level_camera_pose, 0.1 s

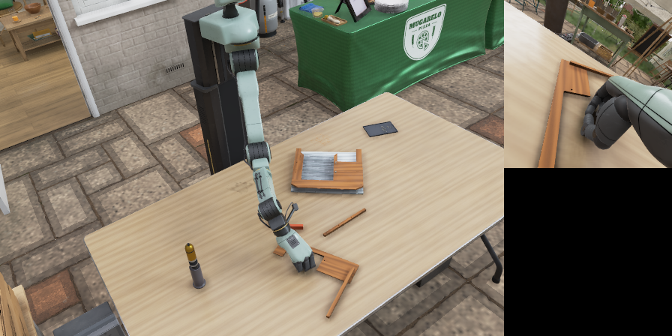R 65 1334 1059, 11 99 6, 56 -2 -83, 0, tips 22 47 128, 25 63 131, 8 53 86, -13 49 76. Base. Camera 1331, -6 63 78, 100 10 0
R516834515511599506556498417000t500500500i500500500m500500500r500500500 B500500500

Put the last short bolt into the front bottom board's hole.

Rt500498500i500502500
